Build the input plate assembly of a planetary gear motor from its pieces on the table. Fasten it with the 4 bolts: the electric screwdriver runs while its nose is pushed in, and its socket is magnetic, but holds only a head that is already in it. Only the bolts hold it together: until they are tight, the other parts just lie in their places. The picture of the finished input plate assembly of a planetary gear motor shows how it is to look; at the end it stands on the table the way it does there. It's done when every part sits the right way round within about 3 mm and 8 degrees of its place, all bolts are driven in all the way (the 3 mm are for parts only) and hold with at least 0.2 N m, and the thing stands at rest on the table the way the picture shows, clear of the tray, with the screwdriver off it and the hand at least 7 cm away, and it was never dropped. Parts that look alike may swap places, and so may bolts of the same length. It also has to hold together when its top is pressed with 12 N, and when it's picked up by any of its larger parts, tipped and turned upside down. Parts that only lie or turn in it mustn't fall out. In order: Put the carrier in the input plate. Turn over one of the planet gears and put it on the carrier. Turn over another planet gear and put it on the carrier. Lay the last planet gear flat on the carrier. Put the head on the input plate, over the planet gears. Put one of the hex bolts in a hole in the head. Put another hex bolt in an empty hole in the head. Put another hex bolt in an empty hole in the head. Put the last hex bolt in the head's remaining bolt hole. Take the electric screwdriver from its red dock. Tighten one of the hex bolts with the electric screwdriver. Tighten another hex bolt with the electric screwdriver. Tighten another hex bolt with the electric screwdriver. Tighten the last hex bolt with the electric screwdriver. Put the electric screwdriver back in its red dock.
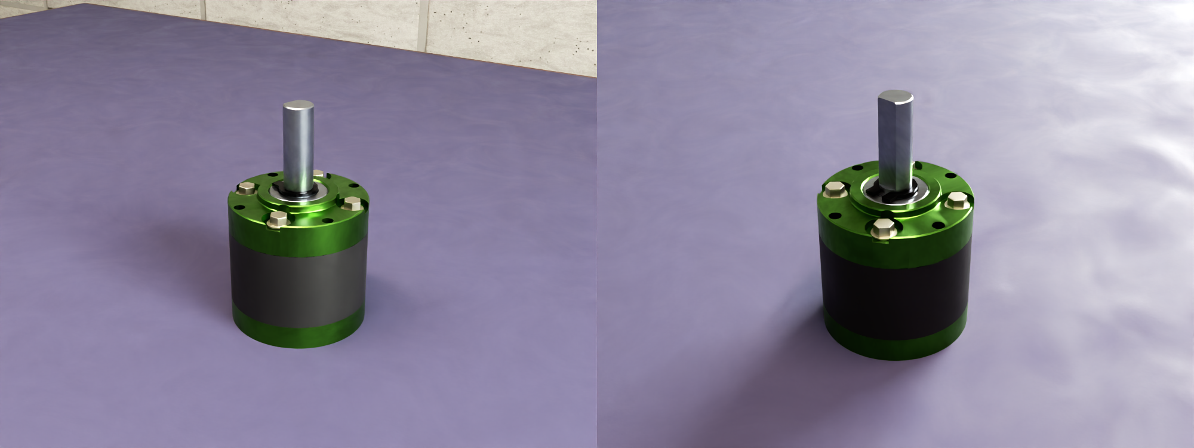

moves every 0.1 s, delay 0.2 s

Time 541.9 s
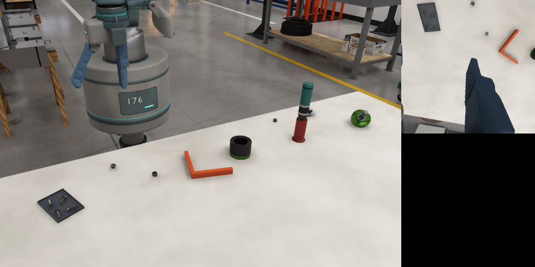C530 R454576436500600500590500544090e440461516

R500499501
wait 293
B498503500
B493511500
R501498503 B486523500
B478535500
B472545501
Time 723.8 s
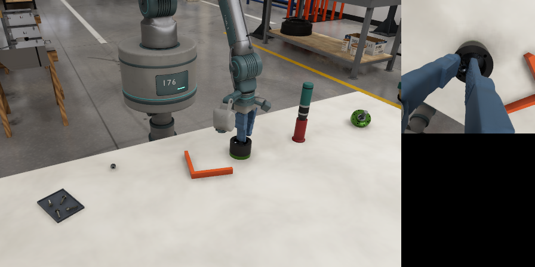C530 R538644488504600506436507424015e507501530

R500500503
R500499502
R500499502
hold
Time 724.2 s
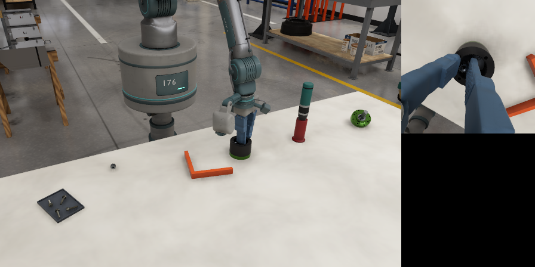C530 R538646488504600506436507424015e507502530

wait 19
R500500502
R500500502500500500514
R500500502500500500504
hold
R500498502
R499497501
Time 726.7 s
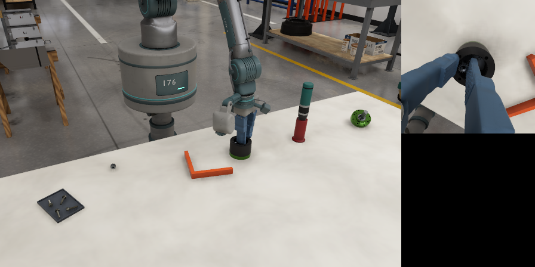C530 R539646488504600505436507424026e508502530

hold
hold
hold
hold
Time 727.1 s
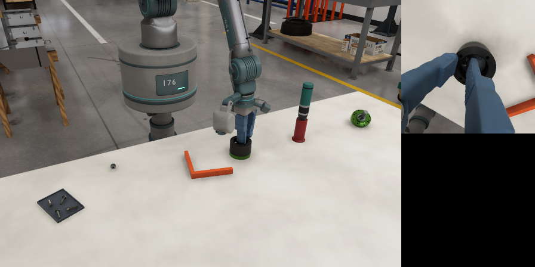C530 R539646489504600505436507424019e508502530

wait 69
R499496500
R497489500
R491484499500498500500
R479484497499492499500
R469489494498486499511
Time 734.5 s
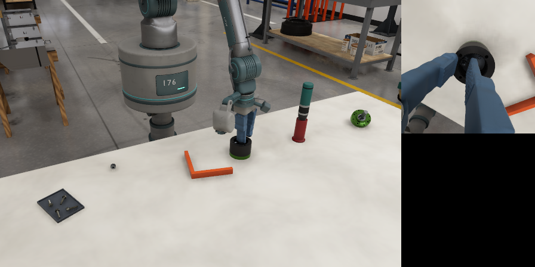C530 R538644488504600505436507424019e507501531

R465494492498483498500
R467498492498481498500
R468499493497480498500
R470499493497480499500
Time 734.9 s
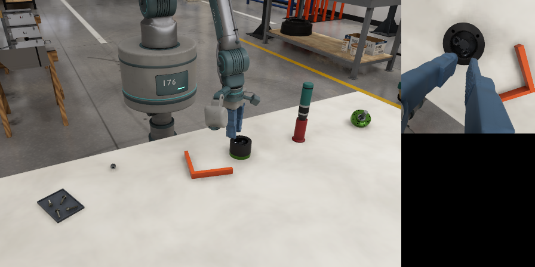C530 R528640486505600504449506414028e500496530

R471499494497481499500
R473501494497481499500
R474501495497481498500
R475501495497481498500
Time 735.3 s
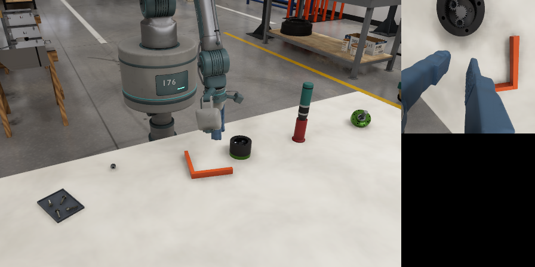C530 R515640483507600502476503403030e492494528

R476501496498481499500
R477502495497481499500
R477503495497481498500
R477502495497481498500
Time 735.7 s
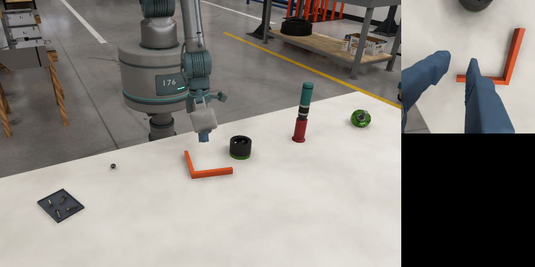C530 R505641481509600500503500400030e485493526

R477501496498481499500
R478501495497481499500
R478501495497481498500
R478501495497481498500
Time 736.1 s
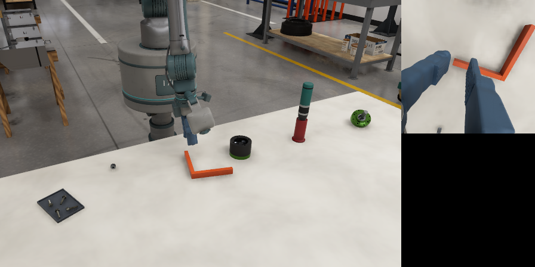C530 R495642479511599499530496405030e479494524

R478501495497480499500
R478501495497480499500
R478500495498481499500
R478500496498481498500
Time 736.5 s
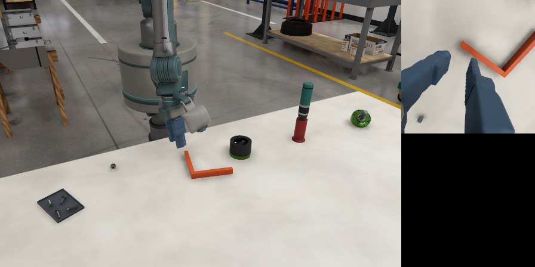C530 R486643476514599498555491417030e472495522

R478501496497481498500
R478502496497481498500
R477502496497481499500
R476501496498481499500
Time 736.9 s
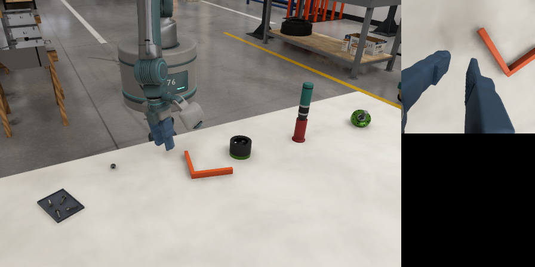C530 R477644474517599499575487435030e464496520

R476500495497481499500
R476500495497481498500
R475502495497481498500
R473502495498481499500
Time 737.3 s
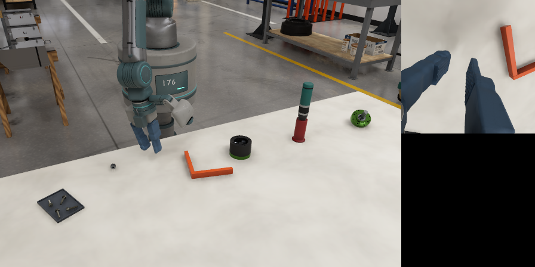C530 R467645472519598500590483459030e457498519

R472503495498481499500
R471503494497481499500
R470504494497480499500
R470504494497481499500
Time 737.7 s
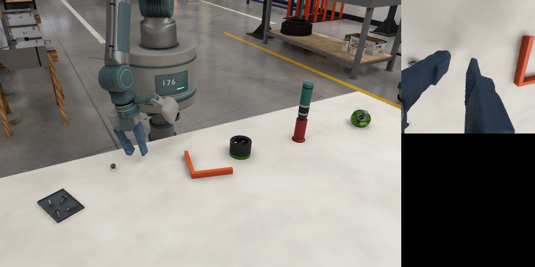C530 R456646470521598502597480486030e449501518

R471505494498483499500
R473507495498487499500
R481508496499492499500
R489508499
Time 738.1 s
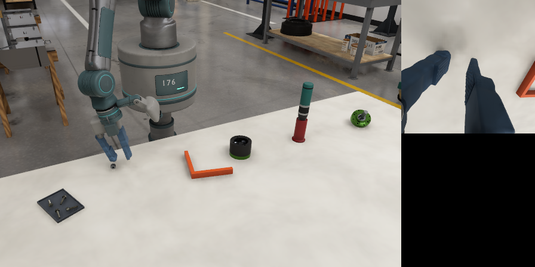C530 R444649467522597504597478513030e441506516

R496504500
hold
R500498501
hold
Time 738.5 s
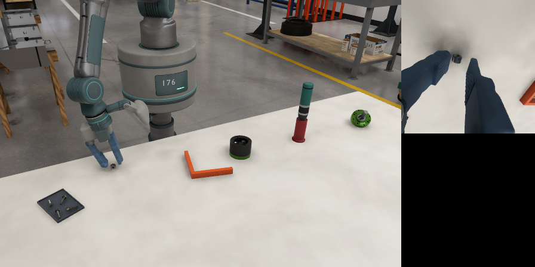C530 R438652466523597505595477520030e437510515

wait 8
R500499501500500500490
R498500504
R495502509499500501500
R494505510
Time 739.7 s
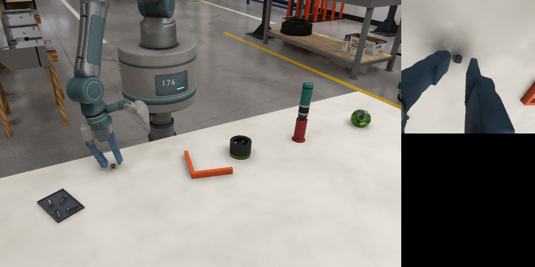C530 R438652466523597505595477520030e437510515

R495507508
R497509505
R499509503
R500506501
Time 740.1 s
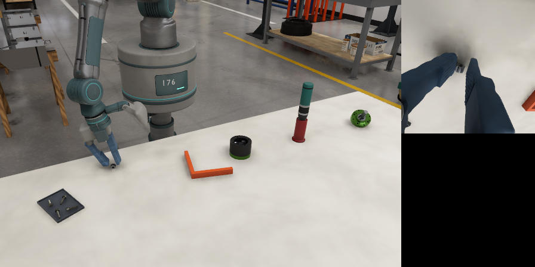C530 R436655469522598504595478520020e436511516

R501504501
hold
R501501502
R501501502500500500491
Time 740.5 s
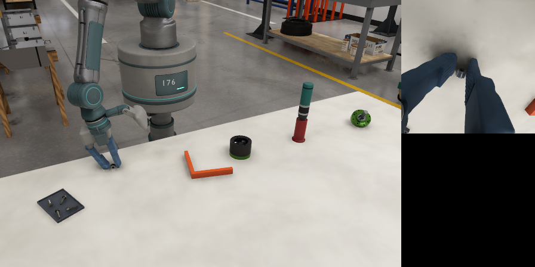C530 R435657469522598504596478520020e435513515

hold
hold
hold
hold
hold
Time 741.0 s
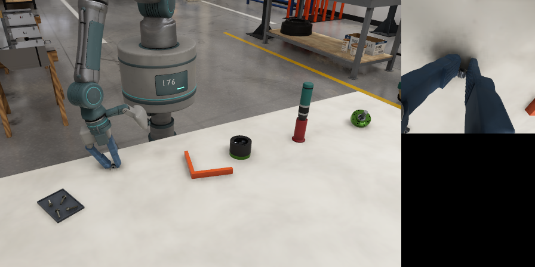C530 R435657469522598504596478520014e435513515

R501501502500500500496
hold
R501500502
R501498502
R501496502
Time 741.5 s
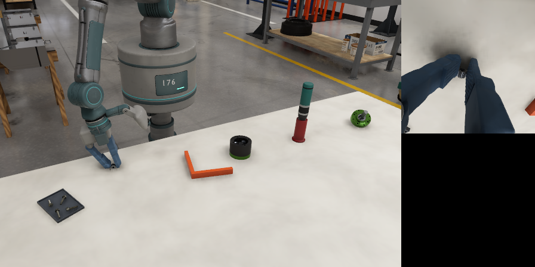C530 R435657469521598503596478520014e435513515

R501493502
R501490501
R500491501
hold
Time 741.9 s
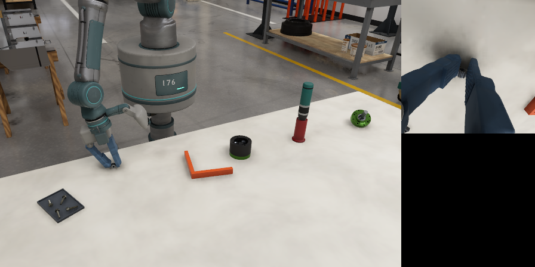C530 R436656469522598504596478520014e435512515

hold
hold
hold
hold
hold
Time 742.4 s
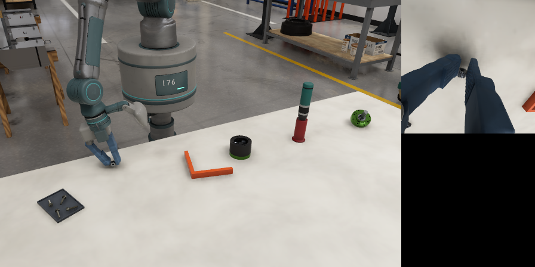C530 R436655469522598504596478520014e435511516

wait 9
R501498501
R500493501502498502500
R499488502503495505500
R499487502505491508500
R499490503506488511500
R498492502508487512500
R497492503508486512500
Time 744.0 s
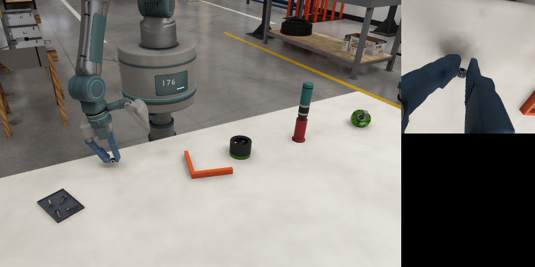C530 R435651470516598509595483525014e438509516

R497492502508486512500
R498492503507487512500
R499492502507487513500
R498492502507487513500
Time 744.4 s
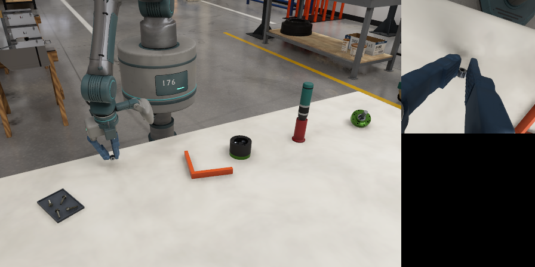C530 R434649470497598521590494542014e446510514

R498492501507487512500
R498493501508487512500
R499495501508487512500
R499496500507487512500
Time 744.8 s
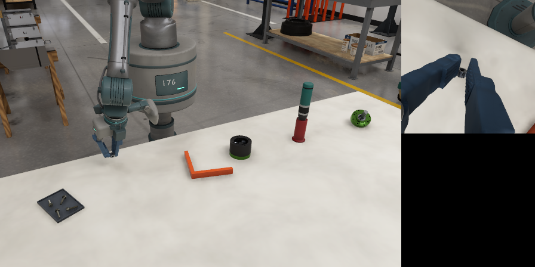C530 R433646470476593528581503558014e453512512

R499499500507486512500
R499500500507486512500
R499502501507487512500
R498502500507487512500
